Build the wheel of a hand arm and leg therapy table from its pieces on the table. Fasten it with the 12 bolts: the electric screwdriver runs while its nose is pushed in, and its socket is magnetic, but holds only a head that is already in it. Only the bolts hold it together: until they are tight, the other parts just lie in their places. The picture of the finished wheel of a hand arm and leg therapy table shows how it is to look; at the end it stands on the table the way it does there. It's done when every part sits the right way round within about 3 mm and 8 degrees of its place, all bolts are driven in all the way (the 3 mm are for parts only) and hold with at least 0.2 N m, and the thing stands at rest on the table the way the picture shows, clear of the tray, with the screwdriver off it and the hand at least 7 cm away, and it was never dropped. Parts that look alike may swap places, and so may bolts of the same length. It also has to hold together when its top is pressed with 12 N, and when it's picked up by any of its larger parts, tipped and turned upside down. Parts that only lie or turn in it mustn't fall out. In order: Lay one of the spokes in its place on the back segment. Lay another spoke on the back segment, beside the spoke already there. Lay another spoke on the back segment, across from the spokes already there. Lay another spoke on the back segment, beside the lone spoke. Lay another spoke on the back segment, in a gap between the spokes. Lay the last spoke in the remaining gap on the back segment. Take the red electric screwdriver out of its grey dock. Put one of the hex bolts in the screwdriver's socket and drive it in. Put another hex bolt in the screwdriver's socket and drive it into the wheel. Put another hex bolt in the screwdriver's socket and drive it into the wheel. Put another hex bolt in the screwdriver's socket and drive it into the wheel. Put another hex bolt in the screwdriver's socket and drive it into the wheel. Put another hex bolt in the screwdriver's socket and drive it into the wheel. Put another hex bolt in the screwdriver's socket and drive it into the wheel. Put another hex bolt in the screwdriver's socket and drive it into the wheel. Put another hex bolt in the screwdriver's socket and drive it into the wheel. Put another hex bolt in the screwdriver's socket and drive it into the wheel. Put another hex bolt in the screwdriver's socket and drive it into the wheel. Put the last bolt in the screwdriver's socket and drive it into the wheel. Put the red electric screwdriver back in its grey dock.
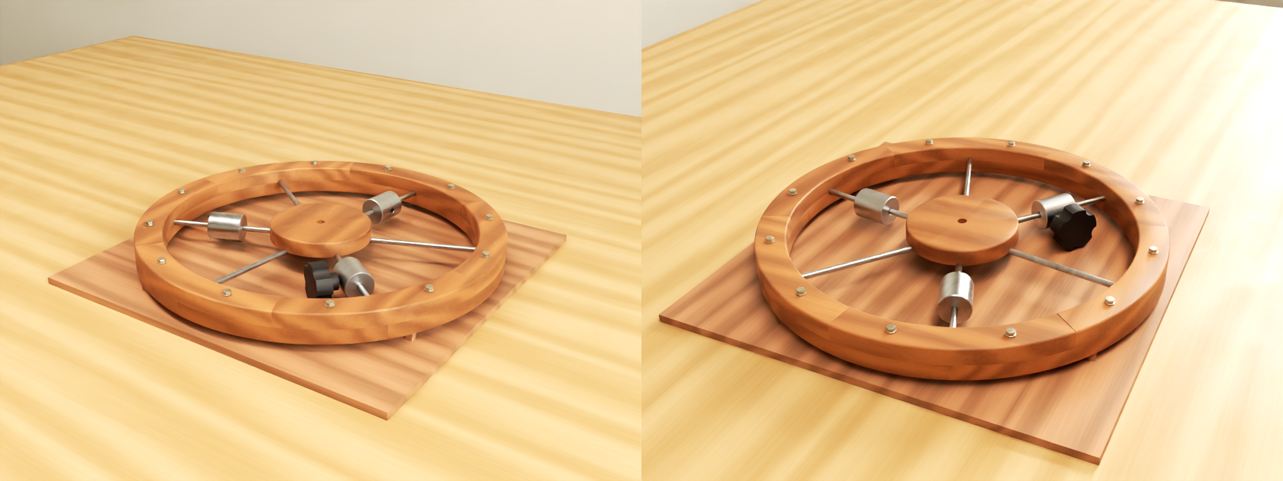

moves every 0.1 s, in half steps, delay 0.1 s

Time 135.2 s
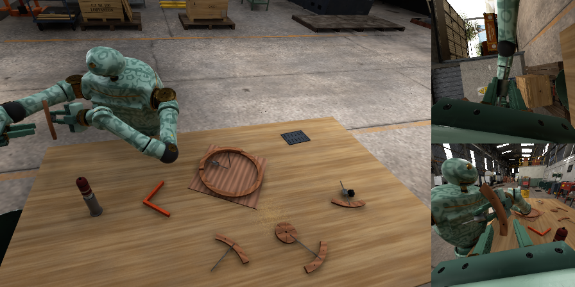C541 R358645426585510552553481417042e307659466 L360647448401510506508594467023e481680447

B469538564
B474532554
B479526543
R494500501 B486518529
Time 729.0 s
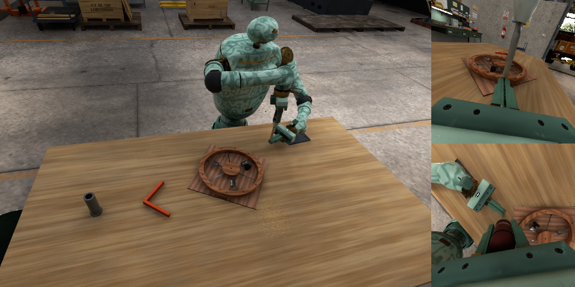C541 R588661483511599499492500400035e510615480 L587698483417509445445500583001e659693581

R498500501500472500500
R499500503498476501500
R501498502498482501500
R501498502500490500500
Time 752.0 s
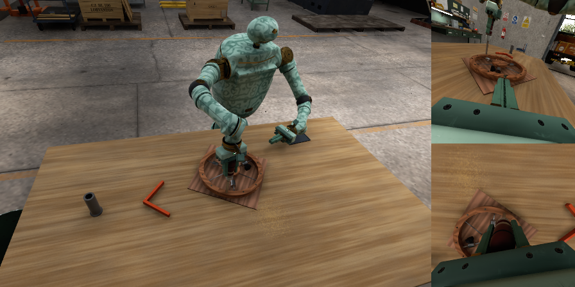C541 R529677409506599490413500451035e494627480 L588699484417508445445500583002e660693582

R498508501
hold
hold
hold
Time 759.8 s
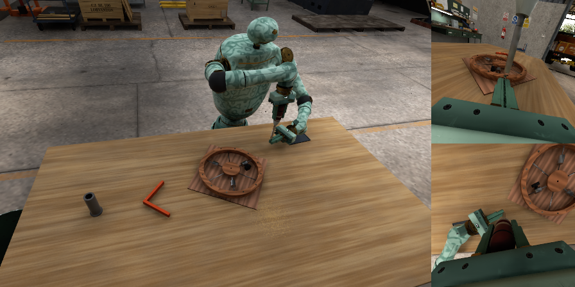C541 R588660483504600491406500465035e515615480 L588699484417508445445500583002e660693581

R503506501
R501504502
R499502503
R499500503500492500500
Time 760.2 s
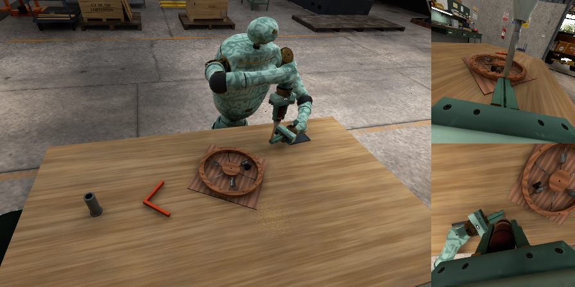C541 R589661483504599491406500465035e515616479 L588699484417508445445500583002e660693581

R501500502500480500500
R501500502500472500500
R502498504500472500500
R502498504500472500500
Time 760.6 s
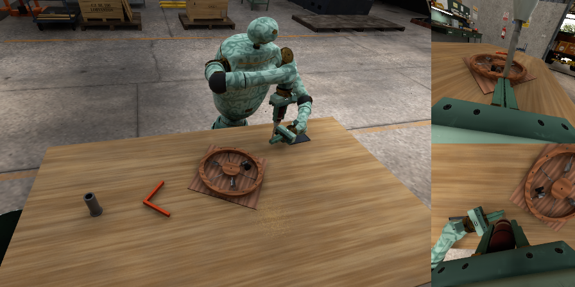C541 R589662483505599491413500451035e515616479 L588699484417509445444500583001e660693581

R501498502500472500500
R498500501499472498500
R496498500499472498500
R497498499500470500500
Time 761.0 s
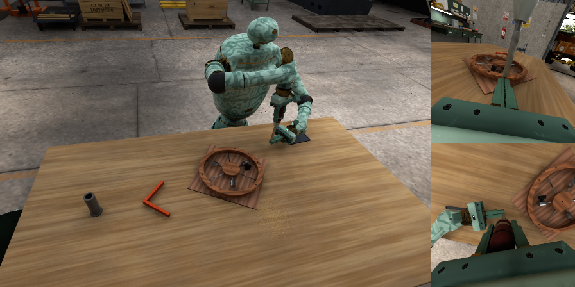C541 R589662483507599492425500434035e514615480 L588699484417509445444500583001e660693581

R500498500500472500500
R501498502498472501500
R502498504498472501500
R502498504498472501500 L499498503
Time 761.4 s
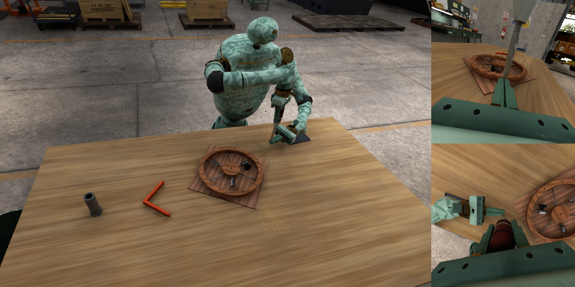C541 R589662483509599495444501417035e513615480 L588698484417508445444500583001e660693581

R501498502500472500500
R499498503499472498500
R499498503499472498500
R501498502500472500500
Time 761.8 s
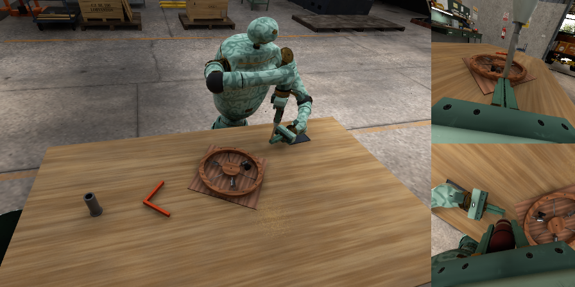C541 R589662483510599496460501408035e512615480 L588699484417508445444500583001e660693581

R501498502500472500500
R501500502499472498500
R499498503499472498500
R499498503500472500500
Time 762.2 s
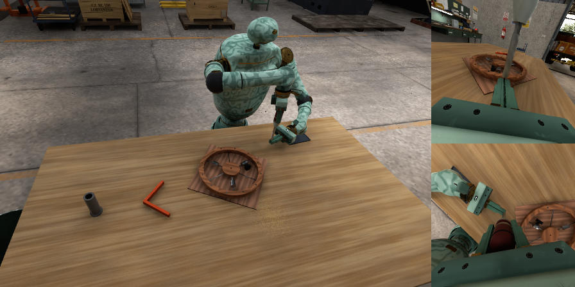C541 R589662484510599499481501402035e512615480 L588699484417509445444500583001e660693581

R501498502500472500500
R501498502500472500500
R499498503497474499500
R499498503499476498500
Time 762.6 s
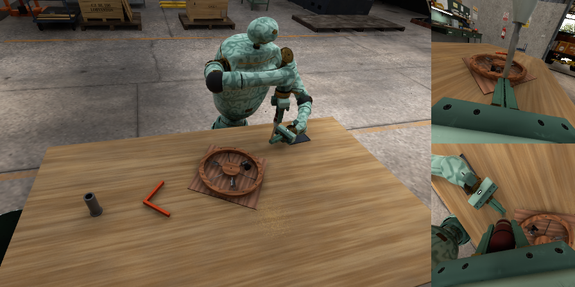C541 R589662484510599501504501400035e512615480 L588699484417508445444500583001e660693581

R499500503500480500500
R501500502500488500500
hold
hold
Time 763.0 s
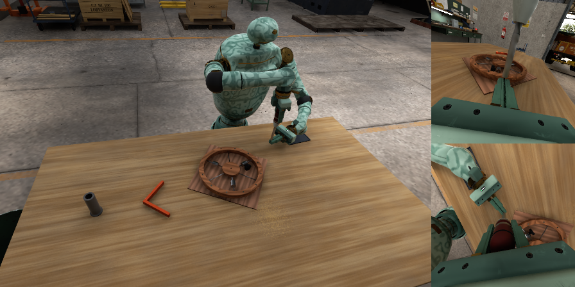C541 R589662484510599502514501401035e512615480 L588699484417509445444500583002e660693581

hold
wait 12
L498498501500500500515
L498498501500500500508
hold
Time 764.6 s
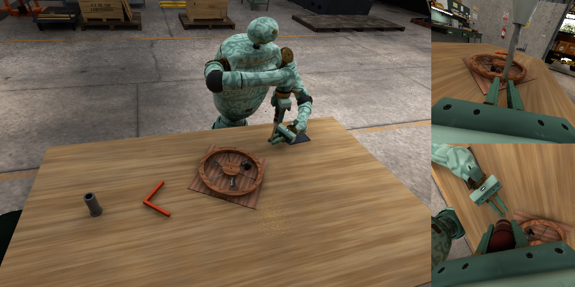C541 R589662484510599502514501401035e512615480 L588699484417509445445500583014e660693581

R498496501 L501500502
L504498505499500498500
R496494500 L509498509498500496500
R486494498500498500500 L516500517498502490500
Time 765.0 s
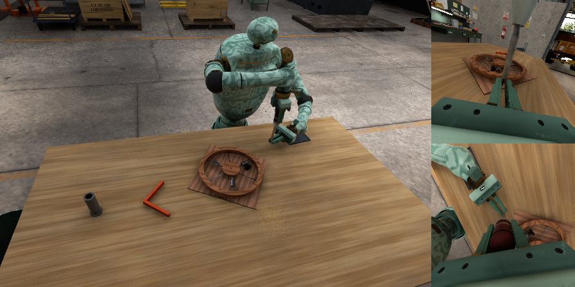C541 R589662484510599502514501401035e511615480 L588698485417509445444501583009e662693582

R467494491500496500500 L529502524495506478500
R443496482500494500500 L536504532492508464500
R423500476500488500500 L543506536488510450500
R407502470500482500500 L546508538485514443500
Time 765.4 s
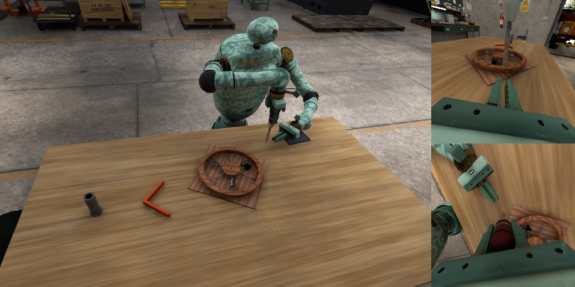C541 R580662481511599502518500402035e504615480 L595699490418524447450515585009e669687584

R397500468500480500500 L549510539486518440500
R392498466500478500500 L550512541489520441505
R394498465501476502500 L550512543491524441500
R400498464499476503500 L552510542493528442504
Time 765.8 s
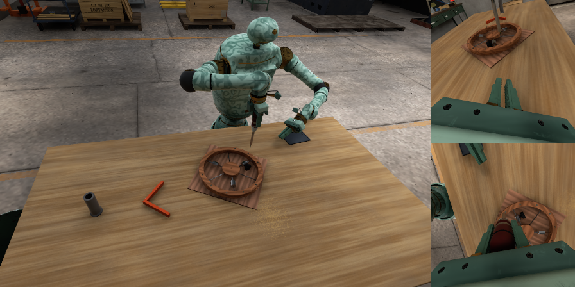C541 R558663473511599504534500406035e484618484 L605702498429552454474541587009e681671585

R399500462498478501500 L558510540494530443500
R398502463500478500500 L558508540497532444500
R398504463501476502500 L556508541499536445500
R398506463499476503500 L557508542502540446500
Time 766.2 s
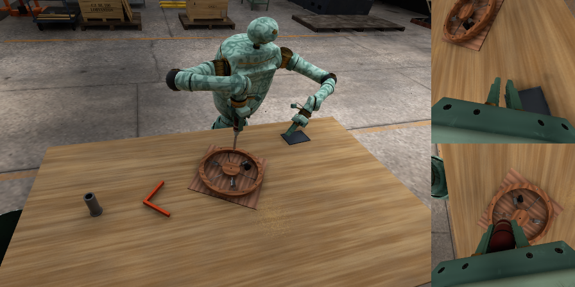C541 R536664465510599506550500413035e468622492 L618704507447577465513548587013e687657586

R400508464499478503500 L557510544505542449500
R401508466501478502500 L559508543508542450500
R403506465500478500500 L559506543512544453500
R413508469498482501500 L559504543515546456500
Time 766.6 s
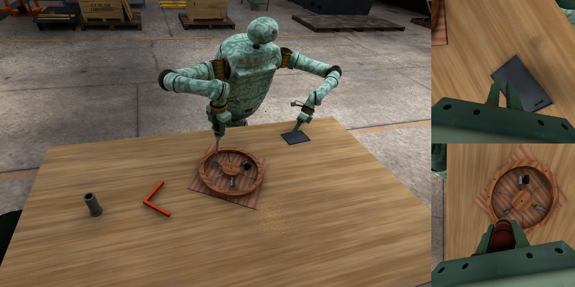C541 R515666457509599508564500423035e458626499 L630706516471594481554533578013e689645584

R428512478499488503500 L557502544518546457500
R447514485501494502500 L556504545519546459500
R467510491 L551510539519542465500
R482506495 L543518531517534470500
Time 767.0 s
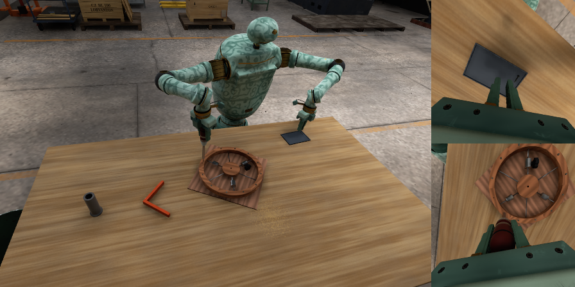C541 R500669452508599508570500428035e453630504 L644708526500600500585500553013e687632580

R493500499498500501500 L530524522512524479500
L515526513508514488500
L505522506
L502516504501502497500
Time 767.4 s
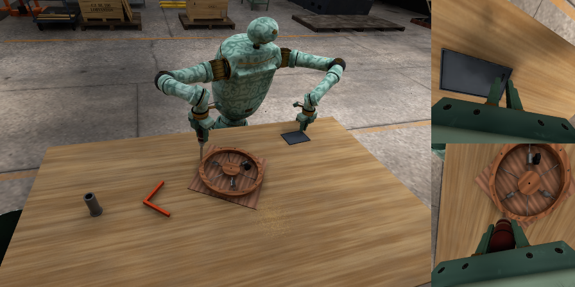C541 R499670452508599508570500428035e453631504 L648712529510599505590488543013e686631578

hold
hold
hold
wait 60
R503498503 L500502500
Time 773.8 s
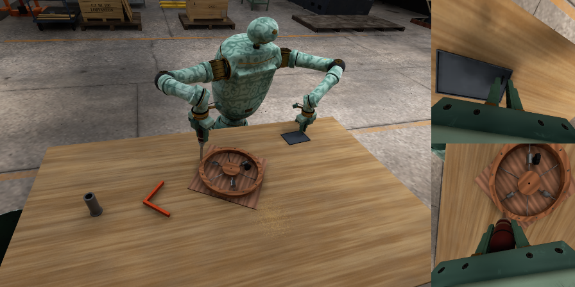C541 R499670452508599508570500428035e453631504 L648714529511599505590488542013e686632577

R508500507 L500510500501500497500
R509502509 L501514502
R503504507 L501512502501498497500
R500504504 L499508503
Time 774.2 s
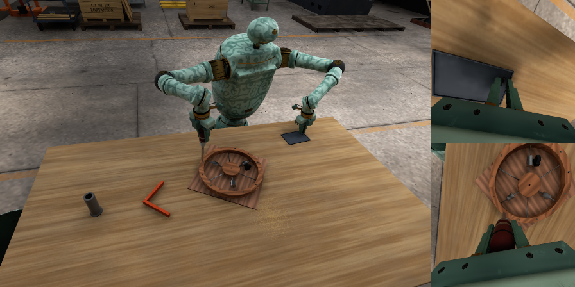C541 R501671453508599508570500428035e453631505 L648717529513599506589486543013e685633575

R501504502 L499508503499500498494
hold
R499498503 L498502501500500500500
hold
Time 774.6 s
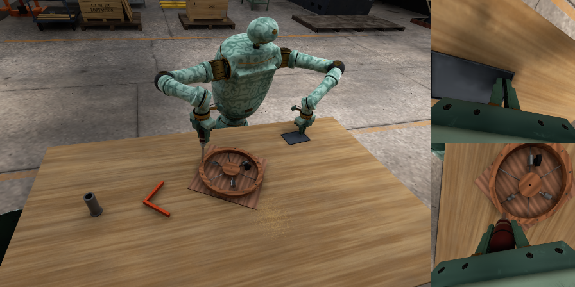C541 R501672453508599508570500428035e453631505 L648718529513599506589485543007e685633575

hold
hold
R500498500 L497500499
R498500501 L492500497
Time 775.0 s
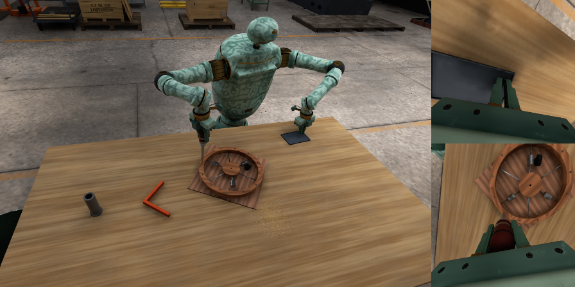C541 R501672453508599508570500428035e452631505 L648718529513599506589485543006e685633575

L490500498
L488500499
R501496502 L490502498
L493502499500500500504
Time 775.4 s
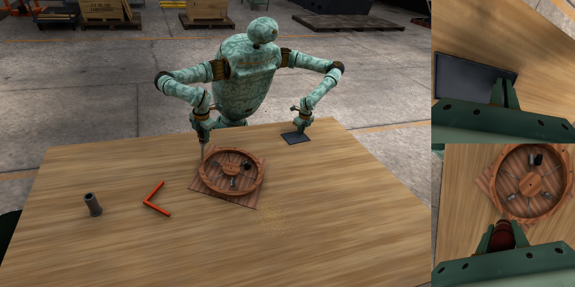C541 R501672453508599508570500428035e452632505 L646718529514599506589485543006e684634573

hold
hold
hold
L498498501
